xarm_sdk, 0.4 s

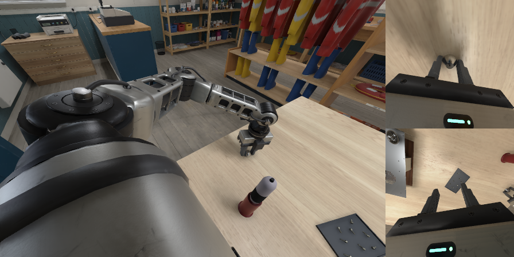R 413 -211 274, 0 0 -100, -42 91 0, 52. L 477 214 12, 0 0 -100, 88 -48 0, 35. Base. Head 55 45. Camera 86 66 502, 41 58 -71, 82 -57 0
right.set_servo_cartesian([412.9, -210.7, 274.4, -180.0, -0.1, -155.2])
right.set_gripper_position(406)
left.set_servo_cartesian([477.0, 214.4, 12.1, 179.9, 0.2, 61.5])
left.set_gripper_position(274)
base.move(0.0, 0.0, 0.0)
head.move(54.9, 45.1)

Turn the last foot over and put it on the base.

right.set_servo_cartesian([416.2, -206.2, 280.5, -182.3, 0.1, -157.6])
left.set_servo_cartesian([476.4, 210.3, 42.7, 178.6, 1.4, 60.0])
left.set_gripper_position(258)
base.move(-0.1, 0.0, 0.0)
head.move(54.8, 45.1)
